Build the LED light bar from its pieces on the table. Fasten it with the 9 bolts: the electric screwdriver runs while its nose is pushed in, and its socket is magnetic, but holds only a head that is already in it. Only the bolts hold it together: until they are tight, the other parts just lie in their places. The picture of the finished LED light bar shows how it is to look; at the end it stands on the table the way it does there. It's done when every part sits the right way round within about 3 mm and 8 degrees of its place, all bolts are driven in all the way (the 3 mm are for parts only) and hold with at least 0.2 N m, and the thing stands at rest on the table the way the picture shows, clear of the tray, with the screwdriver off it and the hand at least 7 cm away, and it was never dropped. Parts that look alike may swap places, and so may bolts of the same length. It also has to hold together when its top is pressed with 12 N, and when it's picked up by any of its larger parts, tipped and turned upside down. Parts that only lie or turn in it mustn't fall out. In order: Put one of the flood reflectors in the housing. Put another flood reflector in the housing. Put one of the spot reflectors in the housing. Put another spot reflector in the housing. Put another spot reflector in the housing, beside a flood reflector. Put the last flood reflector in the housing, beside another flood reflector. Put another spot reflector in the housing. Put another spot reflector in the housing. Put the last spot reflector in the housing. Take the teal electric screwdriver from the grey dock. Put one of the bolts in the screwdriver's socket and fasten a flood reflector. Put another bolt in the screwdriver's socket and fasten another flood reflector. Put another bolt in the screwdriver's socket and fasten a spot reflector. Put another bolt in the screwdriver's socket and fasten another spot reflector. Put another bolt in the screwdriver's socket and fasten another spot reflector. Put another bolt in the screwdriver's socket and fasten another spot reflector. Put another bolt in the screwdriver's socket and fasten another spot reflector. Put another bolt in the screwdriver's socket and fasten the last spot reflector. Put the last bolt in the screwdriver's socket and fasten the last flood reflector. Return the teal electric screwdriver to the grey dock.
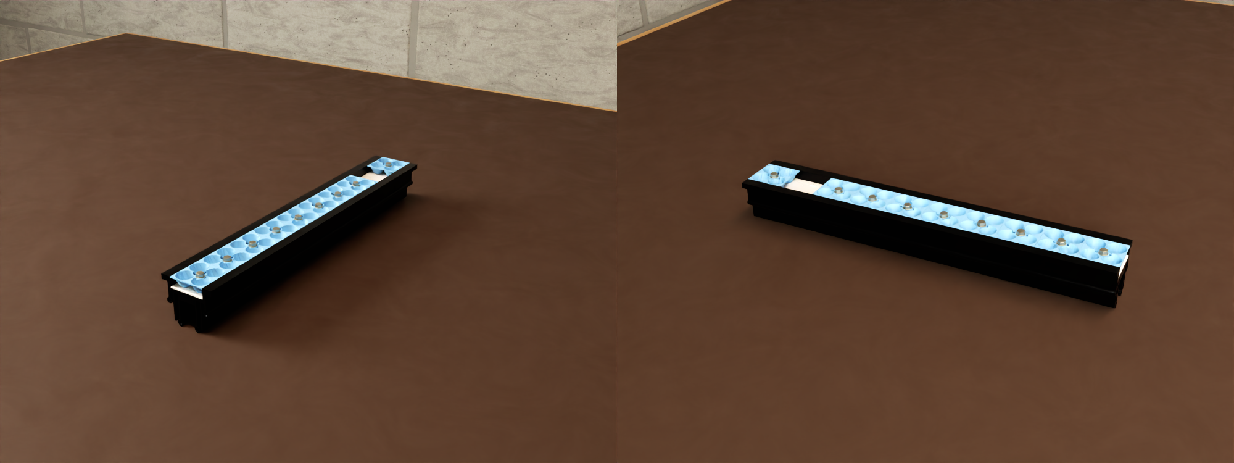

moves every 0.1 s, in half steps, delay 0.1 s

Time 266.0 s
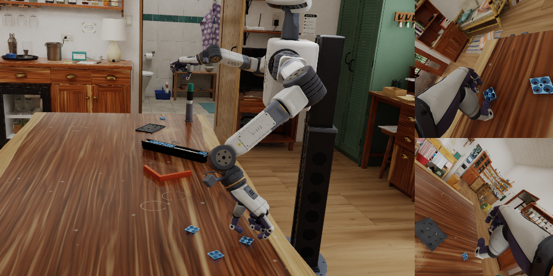C516 R467576798456588518411454505026t516519606i517576607m506544574r490540566l479539560e580562830 L535639503500600500411500547026t516482607i516425607m506456574r490460566l479461560e571544551

L498508501
hold
hold
hold
hold
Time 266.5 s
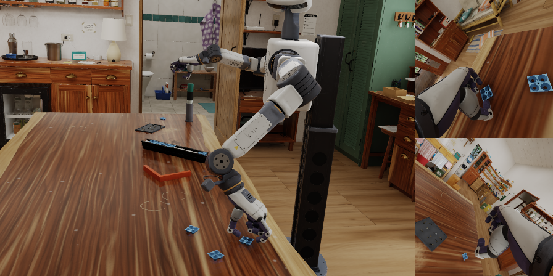C516 R467576798456588518411454505026t516519606i517576607m506544574r490540566l479539560e580562830 L535641503500600500411500546026t516482607i516425607m506456574r490460566l479461560e568544551

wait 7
L500502500
L500504500
L497506500
L497508500
L497510500
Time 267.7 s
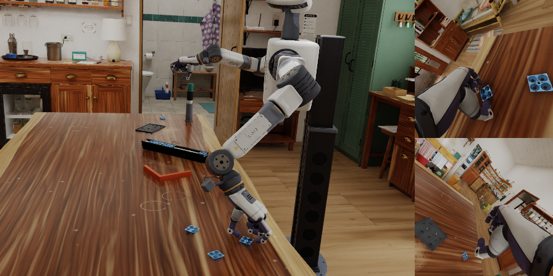C516 R467576798456588518411454505026t516519606i517576607m506544574r490540566l479539560e580562830 L535642503500600500411500546026t516482607i516425607m506456574r490460566l479461560e567544551

L497508500
L497508500
L500508500
L500500500
Li500500501
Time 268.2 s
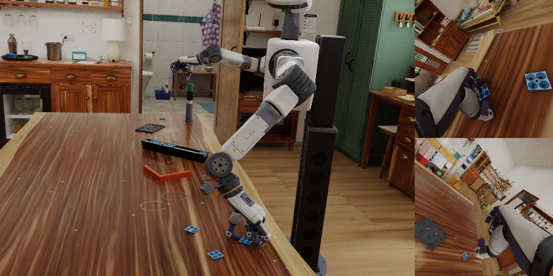C516 R467576798456588518411454505026t516519606i517576607m506544574r490540566l479539560e580562830 L534644503500600500411500546026t516482606i516425607m506456574r490460566l479461560e565544552

hold
hold
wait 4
Lt500496500i500504500
L500500500t500497499i500503499l500500499
L500498500t500495499i500505499m500500497r500500497l500500498
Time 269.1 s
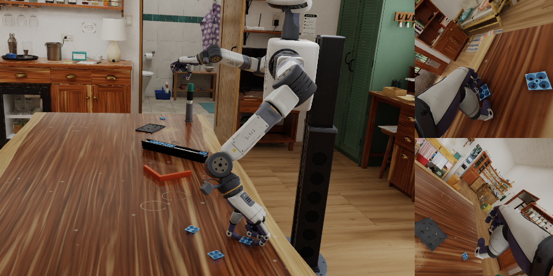C516 R467576798456588518411454505026t516519606i517576607m506544574r490540566l479539560e580562830 L534644503500600500411500546022t516479607i517427607m506456574r490460566l479461560e565544552

Lt501495498i501505498l501500497
Lt501495499m500500497r500500497
Lt500496499i500504499m500500497r500500497l501499497
Lt500496500i500504500m500500497r500500497
Lt500496500m500500497l500500498
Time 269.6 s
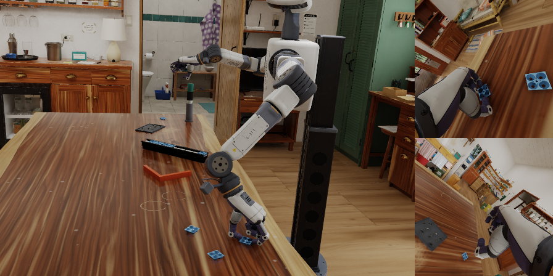C516 R467576798456588518411454505026t516519606i517576607m506544574r490540566l479539560e580562830 L534644503500600500411500546015t517474605i517432606m506456569r490460561l479460555e565544552

Lm500500497r500500497l500500498
Lt500498500i500502500m500500497r500499498l500500498
Ll500499499
Lr500498500
Lt501497499i501504499m500500501
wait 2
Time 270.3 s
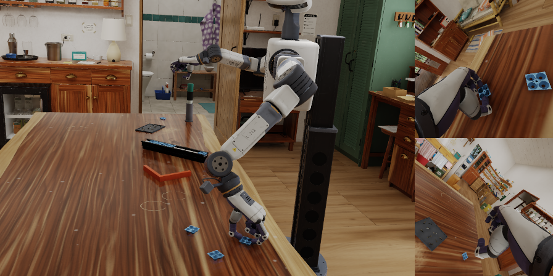C516 R467576798456588518411454505026t516519606i517576607m506544574r490540566l479539560e580562830 L534643503500600500411500546014t517473606i518433607m506456566r490458559l479460553e565544552

Ll500500501
hold
hold
Lt500497500
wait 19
L502500499
L502496499l500500499
L497482507i500503499m500500499
L493464517500504500500t501496499i500504499r499500499
